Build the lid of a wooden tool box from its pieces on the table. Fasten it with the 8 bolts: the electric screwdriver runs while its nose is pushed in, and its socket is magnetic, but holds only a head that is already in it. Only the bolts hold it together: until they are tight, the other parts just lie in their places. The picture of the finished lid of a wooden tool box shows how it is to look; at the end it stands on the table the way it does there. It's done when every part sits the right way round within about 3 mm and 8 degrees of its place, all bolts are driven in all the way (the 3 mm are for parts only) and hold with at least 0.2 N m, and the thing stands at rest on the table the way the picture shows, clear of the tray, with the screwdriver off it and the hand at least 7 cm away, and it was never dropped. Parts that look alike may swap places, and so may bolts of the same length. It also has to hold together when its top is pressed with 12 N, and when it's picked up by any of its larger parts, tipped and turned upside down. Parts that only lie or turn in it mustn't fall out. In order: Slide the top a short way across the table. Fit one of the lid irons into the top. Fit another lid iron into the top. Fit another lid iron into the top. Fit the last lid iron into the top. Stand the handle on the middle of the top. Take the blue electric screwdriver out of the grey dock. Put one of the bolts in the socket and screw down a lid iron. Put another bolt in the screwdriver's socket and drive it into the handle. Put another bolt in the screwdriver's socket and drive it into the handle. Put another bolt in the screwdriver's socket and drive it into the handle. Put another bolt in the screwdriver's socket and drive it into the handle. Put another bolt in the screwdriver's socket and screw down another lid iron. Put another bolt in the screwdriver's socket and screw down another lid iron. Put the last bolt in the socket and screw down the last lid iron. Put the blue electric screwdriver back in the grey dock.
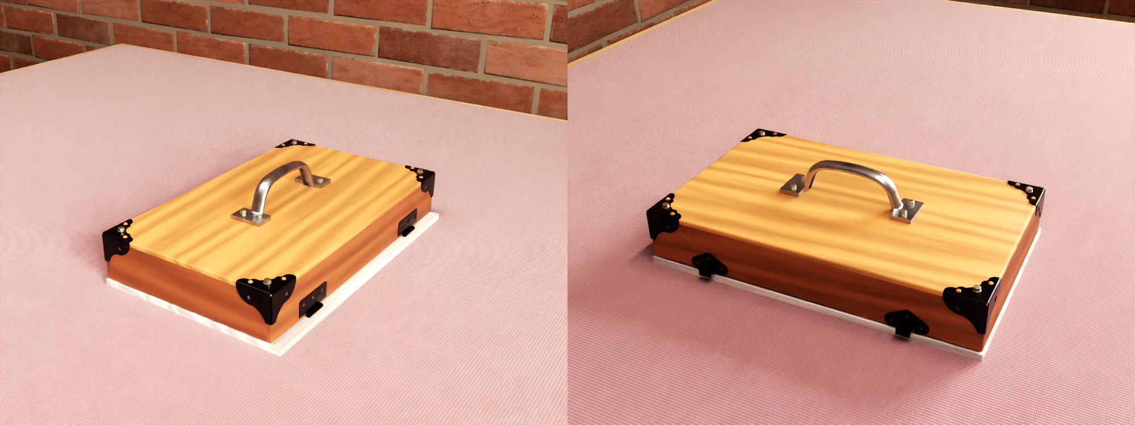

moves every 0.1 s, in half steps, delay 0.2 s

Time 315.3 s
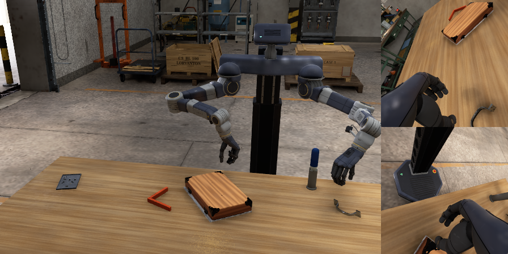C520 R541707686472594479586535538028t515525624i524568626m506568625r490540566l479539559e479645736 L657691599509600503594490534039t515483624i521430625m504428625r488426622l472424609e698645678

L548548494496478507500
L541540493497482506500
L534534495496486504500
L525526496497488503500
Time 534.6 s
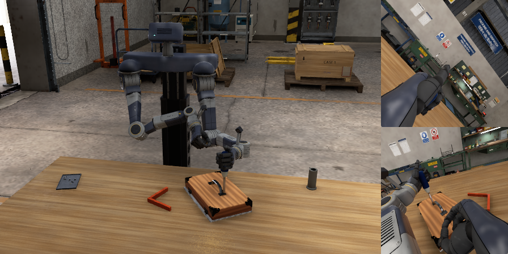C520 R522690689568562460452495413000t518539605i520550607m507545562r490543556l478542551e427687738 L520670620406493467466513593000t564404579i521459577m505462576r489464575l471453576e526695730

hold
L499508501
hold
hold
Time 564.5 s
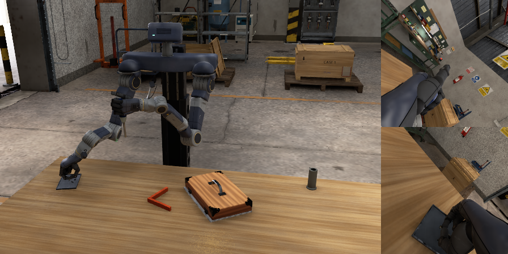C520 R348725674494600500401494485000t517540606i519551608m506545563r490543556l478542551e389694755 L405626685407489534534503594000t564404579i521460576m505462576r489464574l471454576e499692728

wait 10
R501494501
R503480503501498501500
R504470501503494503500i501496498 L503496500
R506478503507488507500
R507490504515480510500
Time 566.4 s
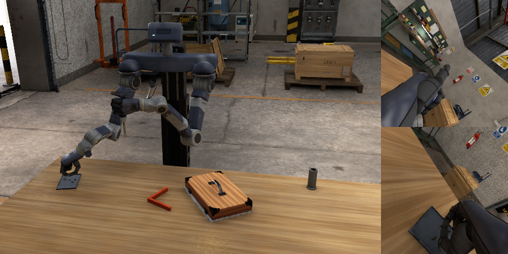C520 R349720675486598510406490468000t518539606i520550608m506545563r490543556l478542551e388693755 L405626684407489534534503594000t564404579i521460576m505462576r489464574l471454576e499692727

R512494505519472514500 L503496503
R510494504519472514500 L504496501
R510496504521472513500
R512496505522474514500
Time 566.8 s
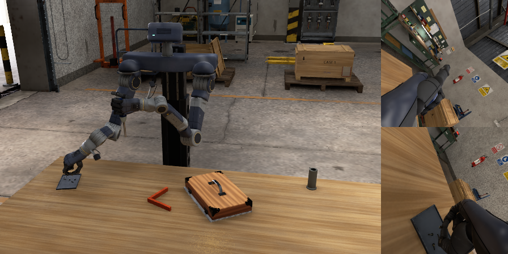C520 R350719676471594520417486447000t517539606i520550608m506545563r490543556l478542551e388694757 L405625684407489534534503594000t564404579i521460576m505462576r489464574l471454576e499692727

R512496505521474516500
R513496504519474514500i500497498 L503496503
R513494504521474516500e493500507
R513492504522474517500
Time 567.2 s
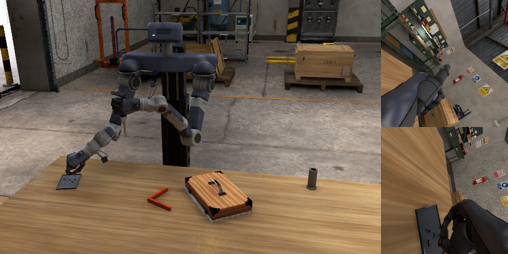C520 R352718677454585528433488427000t517539606i520550608m506545563r490543556l478542551e388695759 L405625684407489534534503594000t564404579i521460576m505462576r489464574l471454576e499692727

R514492502521476519500
R517494502521476519500
R517494502521476519500
R516492501521476519500 L504496501
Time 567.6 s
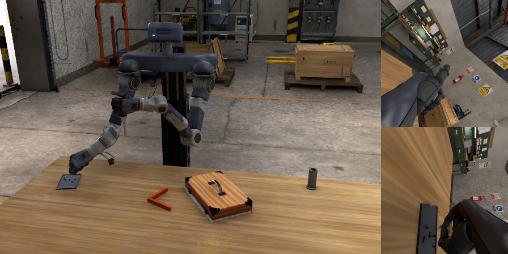C520 R354717678440574530447492415000t517539606i519550608m506545563r490543556l478542551e387695761 L405625684407489534534503594000t564404579i521460576m505462576r489464574l471454576e499692727

R516494501521476519500
R514494502522476520500
R514494502524478518500
R514492502522478517500
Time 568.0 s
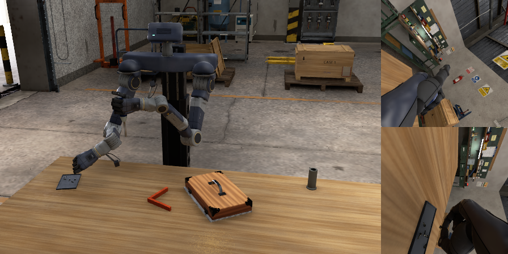C520 R357715677425559529465500407000t517539606i519550608m506545563r490543556l478542551e387696762 L405625684407489534534503594000t564404579i521460576m505462576r489464574l471454576e499692727

R514492502521476519500
R514494502521476521500
R517494502521478521500e492500506 L503496503
R518492500521480521500
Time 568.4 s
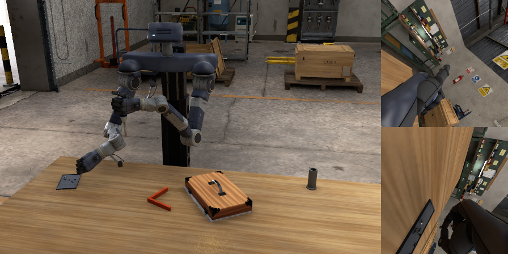C520 R359713677413543523481513403000t517539606i519550608m506545563r490543556l478542551e388697765 L405625684407489534534503594000t564404579i521460576m505462576r489464574l471454576e499692727

R518492498523482523500
R520492499521482524500
R520494499521480524500 L501496501
R520494499521480524500
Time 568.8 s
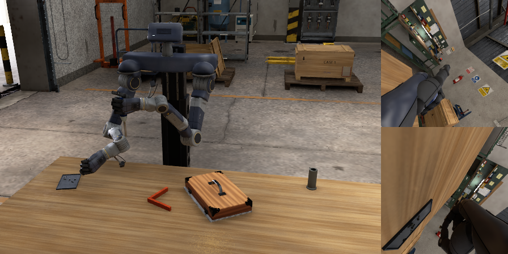C520 R362711676404524515492527404000t517539606i519550608m506545563r490543556l478542551e386696765 L405625684407489534534503594000t564404579i521460576m505462576r489464574l471454576e499692727

R520492499520482526500 L503496503
R520492499518482524500
R520492499521482524500
R518492498521482524500
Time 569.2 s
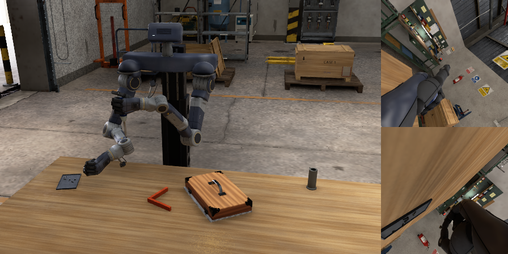C520 R366709675400503502499540409000t517539606i519550608m506545563r490543556l478542551e386697767 L405624684407489534534503594000t564404579i521460576m505462576r489464574l471454576e499692727

R518494498521482524500
R518492500520482526500 L501496501
R521492500520482526500
R523494499519484527500e489494501 L503496503
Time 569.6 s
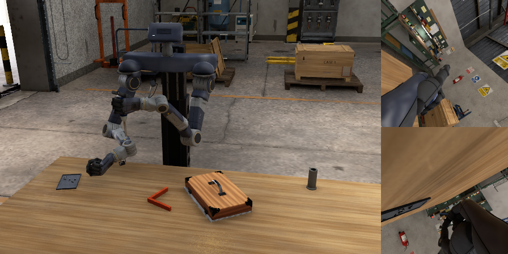C520 R370708674402486488503555416000t517539606i519550608m506545563r490543556l478542551e385697769 L406624684407489534534503594000t564404579i521460576m505462576r489464574l471454576e499691726

R524494497517486529500
R524492497519486530500
R524494497519486530500
R523494499517486529500 L503498503
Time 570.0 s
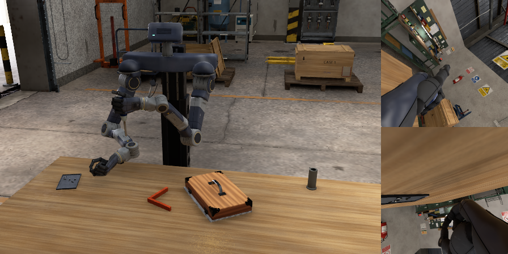C520 R375706673409468473499566425000t517539606i519550608m506545563r490543556l478542551e383696769 L406624684407489534534503594000t564404579i521460576m505462576r489464574l471454576e499691726

R523494499517486529500
R524494497519486530500
R524494497519488530500 L501496501
R524492497516486530500
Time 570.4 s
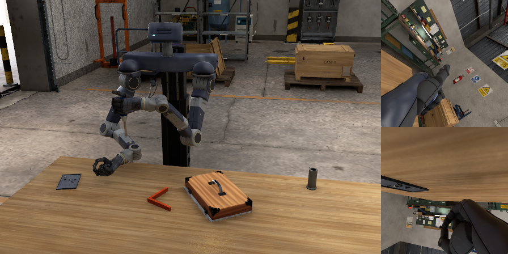C520 R381704671422454458491575435000t517539606i519550608m506545563r490543556l478542551e381695769 L406624684407489534534503594000t564404579i521460576m505462576r489464574l471454576e499691727

R524492497516486530500
R524492497519488530500 L503498503499502499500
R525494499517488532500
R524494500516488530500
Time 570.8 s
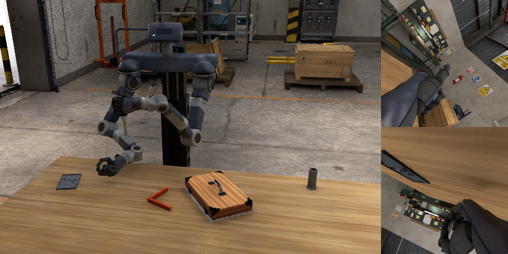C520 R386703670439444444479580443000t517539606i519550608m506545563r490543556l478542551e378693768 L406624683407489535534503594000t564404579i521460576m505462576r489464574l471454576e499691726

R526494501515488532500 L501496501
R528494501513488533500
R528494501513490533500
R528494501513490533500
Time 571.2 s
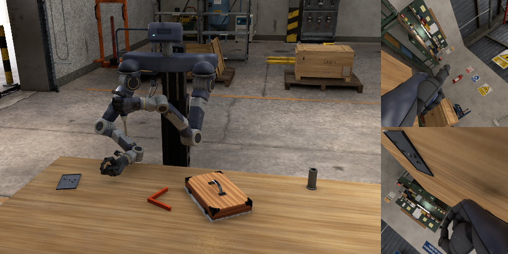C520 R393702669459439432465579450000t517539606i519550608m506545563r490543556l478542551e375691767 L406624683407490535535503594000t564404579i521460576m505462576r489464574l471454576e499691726

R530496503513490533500
R530496503510490533500 L503496503
R530494503510488533500
R528492501513490533500
